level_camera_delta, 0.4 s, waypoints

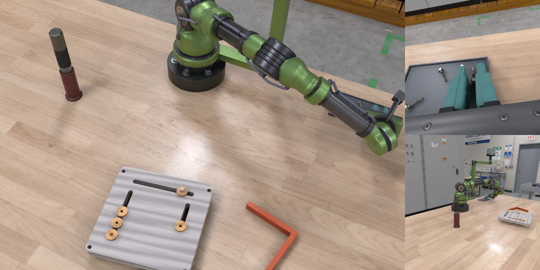R 481 933 850, 32 47 82, 93 0 -37, 15. Camera 957, 0 77 64, 100 -1 0

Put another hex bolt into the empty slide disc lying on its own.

R500501500500500500485
